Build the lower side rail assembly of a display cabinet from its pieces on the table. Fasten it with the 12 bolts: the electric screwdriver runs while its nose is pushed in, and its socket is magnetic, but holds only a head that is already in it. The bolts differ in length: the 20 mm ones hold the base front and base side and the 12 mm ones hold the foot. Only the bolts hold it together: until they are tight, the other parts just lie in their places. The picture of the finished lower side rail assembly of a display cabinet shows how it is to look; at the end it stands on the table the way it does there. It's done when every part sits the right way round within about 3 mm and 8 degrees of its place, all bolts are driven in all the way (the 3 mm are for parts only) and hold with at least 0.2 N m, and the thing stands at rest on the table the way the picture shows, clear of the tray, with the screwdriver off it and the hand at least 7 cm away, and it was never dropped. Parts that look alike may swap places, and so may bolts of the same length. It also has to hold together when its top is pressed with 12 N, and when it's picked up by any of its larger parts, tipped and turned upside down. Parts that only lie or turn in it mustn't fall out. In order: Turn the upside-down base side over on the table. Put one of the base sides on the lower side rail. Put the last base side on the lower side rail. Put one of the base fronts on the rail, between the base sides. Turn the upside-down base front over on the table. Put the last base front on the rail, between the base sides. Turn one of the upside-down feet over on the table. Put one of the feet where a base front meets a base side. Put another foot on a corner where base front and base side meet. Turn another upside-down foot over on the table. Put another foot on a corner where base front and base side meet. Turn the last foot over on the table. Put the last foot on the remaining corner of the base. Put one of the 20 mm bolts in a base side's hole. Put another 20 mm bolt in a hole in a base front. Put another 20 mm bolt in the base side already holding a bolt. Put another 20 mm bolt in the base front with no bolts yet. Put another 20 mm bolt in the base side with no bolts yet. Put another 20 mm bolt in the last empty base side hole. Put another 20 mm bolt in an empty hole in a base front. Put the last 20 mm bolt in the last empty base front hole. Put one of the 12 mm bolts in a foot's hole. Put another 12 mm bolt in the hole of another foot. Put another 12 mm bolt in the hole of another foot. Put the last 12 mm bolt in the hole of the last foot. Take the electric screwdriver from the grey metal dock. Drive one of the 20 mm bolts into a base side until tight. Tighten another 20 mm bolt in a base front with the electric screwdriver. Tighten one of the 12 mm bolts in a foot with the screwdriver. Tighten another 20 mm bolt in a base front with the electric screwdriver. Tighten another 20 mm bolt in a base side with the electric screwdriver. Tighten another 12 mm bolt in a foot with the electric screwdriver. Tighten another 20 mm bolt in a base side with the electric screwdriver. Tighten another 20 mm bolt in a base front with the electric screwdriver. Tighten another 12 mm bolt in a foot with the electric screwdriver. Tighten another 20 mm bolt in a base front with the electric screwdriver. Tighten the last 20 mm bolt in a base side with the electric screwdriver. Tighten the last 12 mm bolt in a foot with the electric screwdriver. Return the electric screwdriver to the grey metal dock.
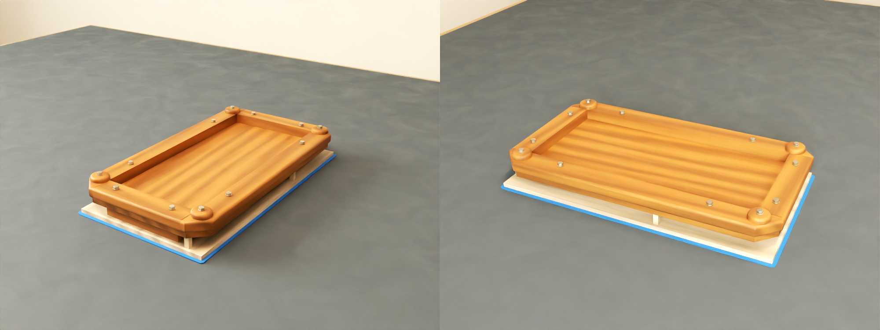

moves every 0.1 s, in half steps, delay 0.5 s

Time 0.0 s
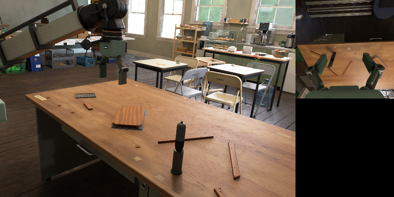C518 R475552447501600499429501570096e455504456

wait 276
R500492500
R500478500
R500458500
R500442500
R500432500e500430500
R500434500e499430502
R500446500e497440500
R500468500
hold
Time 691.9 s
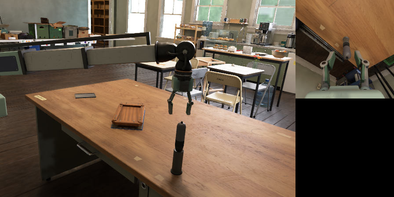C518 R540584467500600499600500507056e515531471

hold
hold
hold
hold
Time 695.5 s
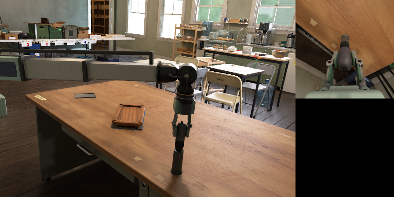C518 R541602463499600500600501507034e516547469

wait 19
R500500500
R500496500
R500486500
R500464500
R500440500
R500420500
R502412501
R502410501
R500412503
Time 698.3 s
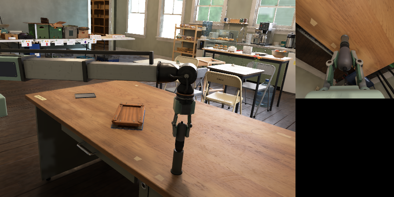C518 R541602463499600500600501507034e516546469

R499418504
R497428508
R488444516
R477462533
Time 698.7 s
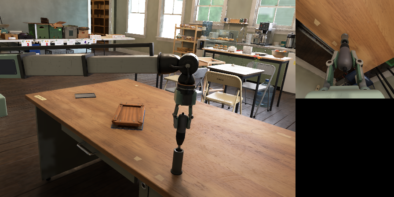C518 R542590463499600500600501507034e517535469

R460474557
R445480581
R432486599
R425490609
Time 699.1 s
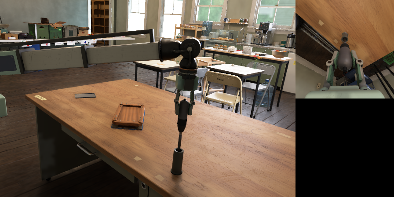C518 R541578464499600500600501507034e516524470

R420492610
R417494610
R417498610
R419502612
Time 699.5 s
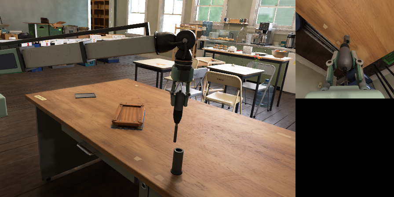C518 R535573473499600500600501507034e509521480

R420506610
R421508608
R420508610
R419508612
